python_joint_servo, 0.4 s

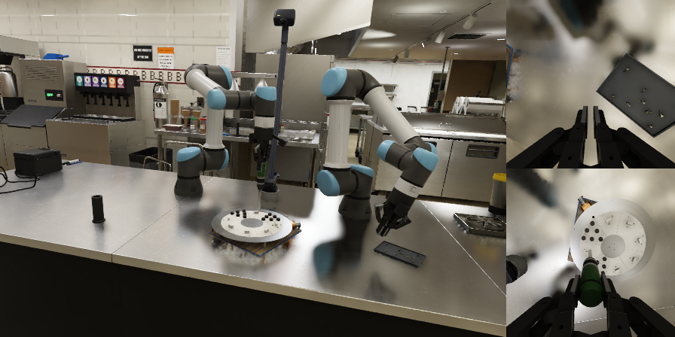R joints 43 2 102 104 91 -35, 331 13 254, 1 -1 -100, 98 -21 1, 30. L joints -40 -5 134 116 76 -36, 424 472 92, -2 -32 -95, -8 94 -32, 8. Camera 1476 230 532, -95 -21 -25, -23 97 5
right.servo_j([0.752, 0.029, 1.785, 1.817, 1.584, -0.608])
right.gripper.move(0.030)
left.servo_j([-0.690, -0.088, 2.331, 2.018, 1.328, -0.636])
left.gripper.move(0.008)

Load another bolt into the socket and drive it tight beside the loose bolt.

right.servo_j([0.746, 0.020, 1.791, 1.814, 1.587, -0.614])
right.gripper.move(0.000)
left.servo_j([-0.699, -0.092, 2.464, 2.379, 1.538, -1.036])
left.gripper.move(0.009)
